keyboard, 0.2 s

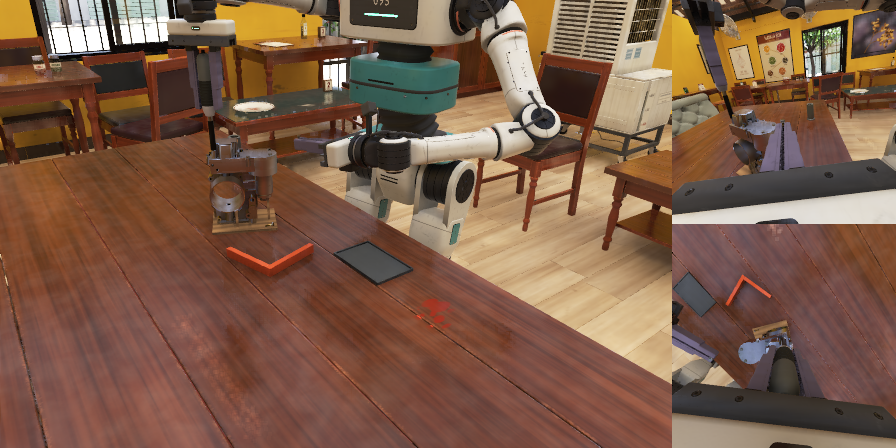R -270 257 1102, 0 100 -2, -98 0 21, 30. L -76 353 1125, -73 13 67, 67 0 74, 3. Base. Camera 553, 0 44 90, 100 -1 0

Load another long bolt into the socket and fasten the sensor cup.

R> d1 r9 s1 x30 L> x3
